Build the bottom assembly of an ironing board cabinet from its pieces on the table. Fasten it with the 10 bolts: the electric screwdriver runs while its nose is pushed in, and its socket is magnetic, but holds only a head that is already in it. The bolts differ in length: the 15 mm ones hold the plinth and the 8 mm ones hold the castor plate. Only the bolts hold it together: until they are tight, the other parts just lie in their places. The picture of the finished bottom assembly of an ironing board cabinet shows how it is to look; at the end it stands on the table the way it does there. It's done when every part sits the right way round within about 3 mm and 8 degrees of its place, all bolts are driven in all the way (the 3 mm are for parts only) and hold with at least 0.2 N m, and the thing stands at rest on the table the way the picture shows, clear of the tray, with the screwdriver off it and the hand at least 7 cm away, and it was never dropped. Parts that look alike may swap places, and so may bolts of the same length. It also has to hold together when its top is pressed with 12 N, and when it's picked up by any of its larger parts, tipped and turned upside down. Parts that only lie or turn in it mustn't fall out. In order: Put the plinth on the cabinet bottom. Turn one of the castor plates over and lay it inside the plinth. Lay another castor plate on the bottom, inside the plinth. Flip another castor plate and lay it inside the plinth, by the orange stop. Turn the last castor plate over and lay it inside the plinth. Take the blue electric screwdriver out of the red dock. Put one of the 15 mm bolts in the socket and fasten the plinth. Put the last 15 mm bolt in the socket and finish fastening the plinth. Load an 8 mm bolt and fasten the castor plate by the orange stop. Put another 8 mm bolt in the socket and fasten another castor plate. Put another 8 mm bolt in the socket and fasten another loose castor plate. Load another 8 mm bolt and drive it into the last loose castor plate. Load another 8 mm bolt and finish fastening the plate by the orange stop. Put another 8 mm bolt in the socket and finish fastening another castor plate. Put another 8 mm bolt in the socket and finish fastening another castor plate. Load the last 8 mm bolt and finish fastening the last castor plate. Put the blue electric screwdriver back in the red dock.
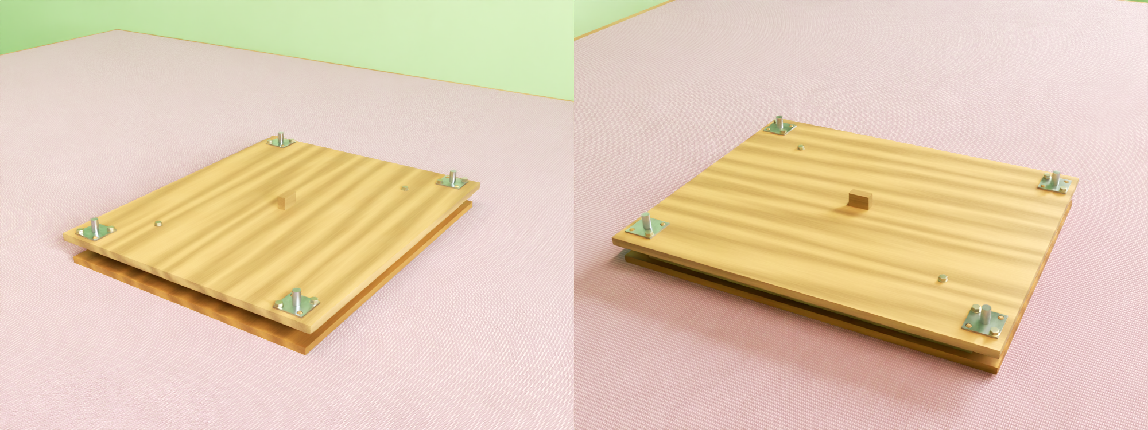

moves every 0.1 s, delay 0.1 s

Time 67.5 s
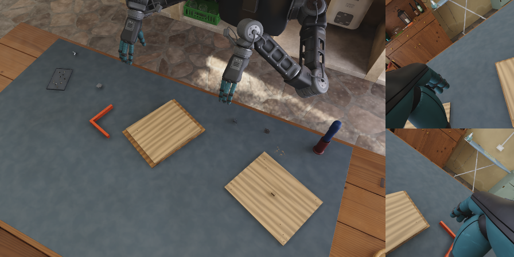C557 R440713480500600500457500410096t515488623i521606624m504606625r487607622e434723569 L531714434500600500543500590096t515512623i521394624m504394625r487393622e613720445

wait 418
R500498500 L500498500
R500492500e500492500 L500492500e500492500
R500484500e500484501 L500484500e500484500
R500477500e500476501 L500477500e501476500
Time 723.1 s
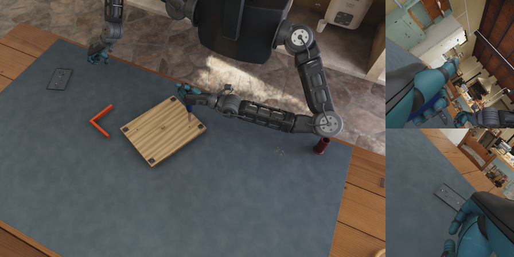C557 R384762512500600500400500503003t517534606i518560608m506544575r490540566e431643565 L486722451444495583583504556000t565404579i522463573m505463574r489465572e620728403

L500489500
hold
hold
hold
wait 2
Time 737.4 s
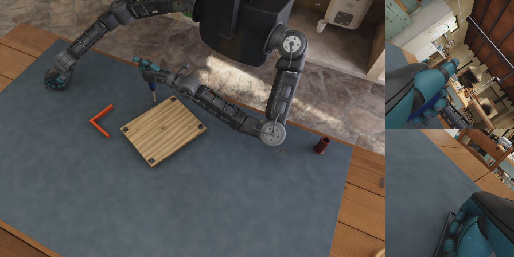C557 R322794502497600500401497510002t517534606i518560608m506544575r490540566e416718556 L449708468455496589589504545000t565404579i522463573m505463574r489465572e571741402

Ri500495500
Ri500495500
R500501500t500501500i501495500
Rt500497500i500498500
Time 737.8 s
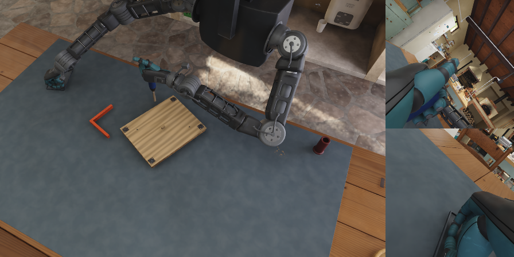C557 R322794502497600500401497511000t517538606i519554608m506544574r490540566e416718556 L449708468455496589589504545000t565404579i522463573m505463574r489465572e571741402

Rt500501499i500498499m500500499r500500499
Rt500502499i500498499m500500497r500500497
hold
Rm500500497r500500497
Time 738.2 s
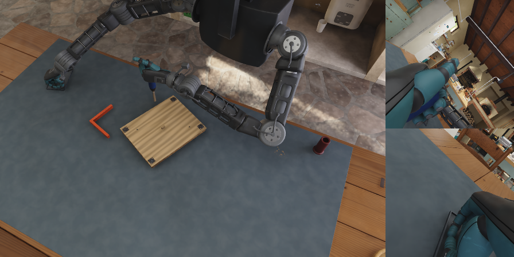C557 R322794502497600500401497511000t517538606i519552607m507544572r490541564e416718556 L449708468455496589589504545000t565404579i522463573m505463574r489465572e571741402

Rm500500497r500500497
Ri500498499m500500497
Rm500500497r499501498
hold
hold
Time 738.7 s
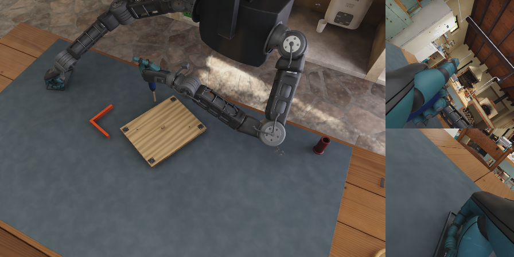C557 R322794502497600500401497511000t517539606i519552607m507544568r490541560e416718556 L449708468455496589589504545000t565404579i522463573m505463574r489465572e571741402

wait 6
Re497493499
hold
R500501500
hold
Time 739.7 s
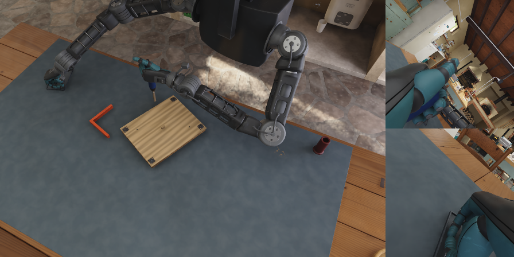C557 R322794502497600500401497510000t517538606i519552607m507544567r489542560e415716555 L449708468455496589589504545000t565404579i522463573m505463574r489465572e571741402

R500499500
R501496500
R501492500
R499489500
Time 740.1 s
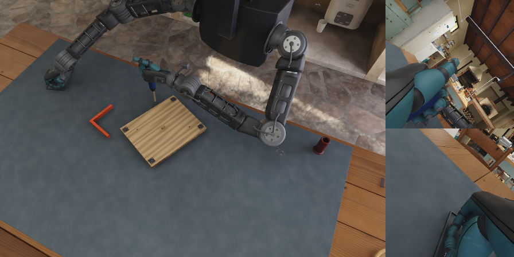C557 R322793502497600500401497510000t517539606i519552607m507544567r489542560e415715556 L449708468455496589589504545000t565404579i522463573m505463574r489465572e571741402

R499487500
R499487500
R500492500
R500497500
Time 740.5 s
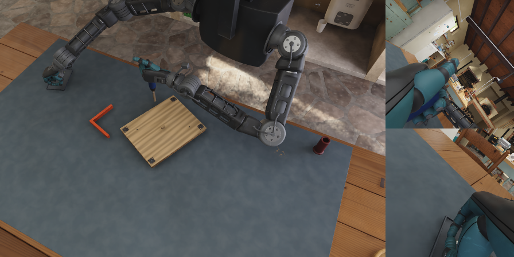C557 R322789502497600500401497510000t517539606i519552607m507544567r489542560e415713558 L449708468455496589589504545000t565404579i522463573m505463574r489465572e571741402

hold
hold
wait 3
Ri500497499
hold
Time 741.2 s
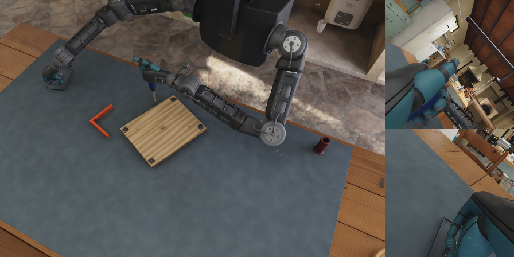C557 R322788502497600500401497511000t517539606i519552607m507544567r489542560e414713558 L449708468455496589589504545000t565404579i522463573m505463574r489465572e571741402

hold
hold
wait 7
Ri501498498
hold
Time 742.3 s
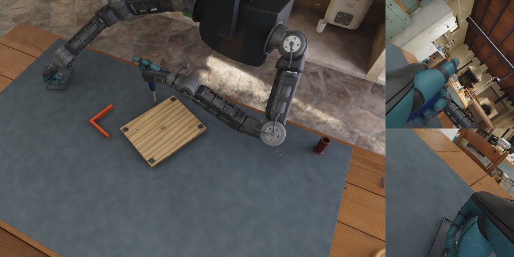C557 R322788502497600500401497510000t517538606i519551608m507544567r489542560e414713558 L449708468455496589589504545000t565404579i522463573m505463574r489465572e571741402

hold
hold
hold
hold
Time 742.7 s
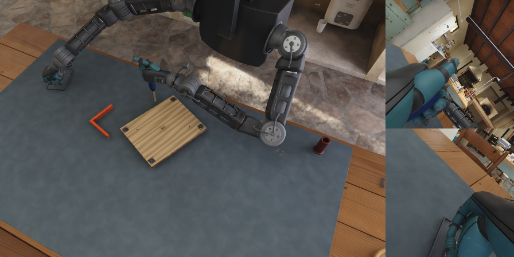C557 R322788502497600500401497510000t517538606i520551607m507544567r489542560e414713558 L449708468455496589589504545000t565404579i522463573m505463574r489465572e571741402

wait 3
R507499497498502497500
R516498493496506492500
R523497489494509489500
R527497486493510487500
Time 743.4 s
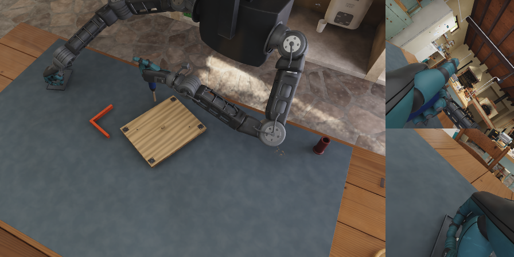C557 R326788501502600497401502514000t517538606i520551607m507544567r489542560e414712558 L449708468455496589589504545000t565404579i522463573m505463574r489465572e571741402

R529497486492511485500t501502500
R530497486493511485500
R530497487493511485500
R530498487494512485500i500497498
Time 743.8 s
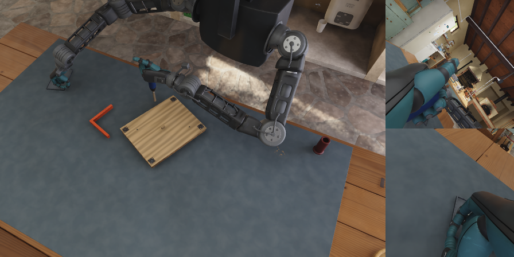C557 R338786495520597485407523528000t518539606i520551608m507544567r489542560e414711559 L449708468456496589589504545000t565404579i522463573m505463574r489465572e571741402

R531498487495512485500
R531498486495512485500
R531497486495512484500
R531497487496512484500
